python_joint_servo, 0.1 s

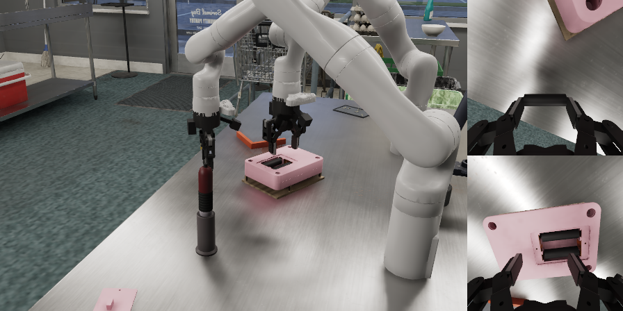R joints 30 39 -25 94 20 51 79, 397 16 106, -1 0 -100, 62 79 -1, 72. L joints 18 53 -13 70 13 58 117, 604 81 64, 0 0 -100, -50 87 0, 66. Camera 152 1186 579, 29 -87 -39, -95 -32 0
right.servo_j([0.521, 0.689, -0.434, 1.647, 0.350, 0.893, 1.382])
right.gripper.move(0.072)
left.servo_j([0.313, 0.934, -0.233, 1.218, 0.218, 1.015, 2.047])
left.gripper.move(0.066)

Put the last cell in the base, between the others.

right.servo_j([0.433, 0.636, -0.415, 1.736, 0.305, 0.848, 1.341])
right.gripper.move(0.066)
left.servo_j([0.319, 0.899, -0.226, 1.220, 0.203, 1.044, 1.998])
left.gripper.move(0.064)
